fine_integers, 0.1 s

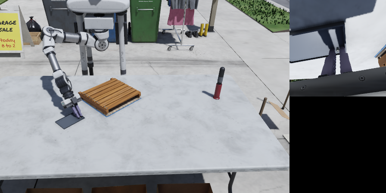R 759 -104 779, 39 42 -82, -74 68 0, 10. Base. Camera 2018 202 1727, -84 6 -54, 6 100 2
75853,-10367,77856,-10292,23498,3237,1000,0,0,0

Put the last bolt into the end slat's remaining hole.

75847,-10354,77774,-10149,23528,3318,0,2,19,2
